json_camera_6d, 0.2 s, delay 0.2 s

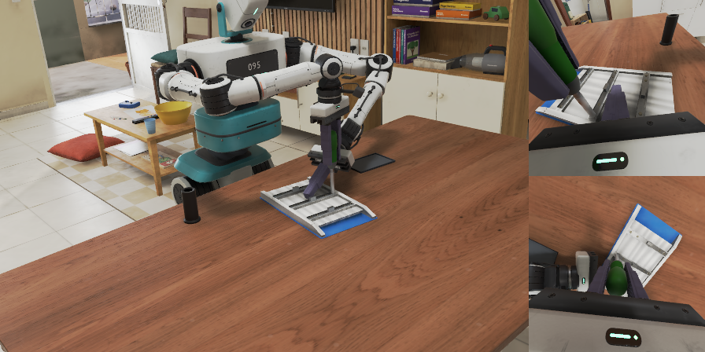R 189 -50 1613, 8 92 38, -61 35 -71, 35. L 127 50 1649, -51 73 -45, -79 -18 59, 0. Base. Camera 722, -7 -92 -39
{"right": {"position": [0.189, -0.050, 1.613], "rotation": [0.788, 0.178, -0.589, -0.611, 0.348, -0.711], "gripper": 0.035}, "left": {"position": [0.127, 0.050, 1.649], "rotation": [-0.352, -0.657, -0.667, -0.787, -0.178, 0.590], "gripper": 0.000}, "base": [0.000, 0.000, 0.000]}

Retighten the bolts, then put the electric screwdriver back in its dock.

{"right": {"position": [0.188, -0.059, 1.609], "rotation": [0.788, 0.179, -0.589, -0.611, 0.347, -0.712], "gripper": 0.000}, "left": {"position": [0.128, 0.046, 1.649], "rotation": [-0.355, -0.648, -0.674, -0.788, -0.181, 0.589], "gripper": 0.000}, "base": [0.000, 0.000, 0.000]}
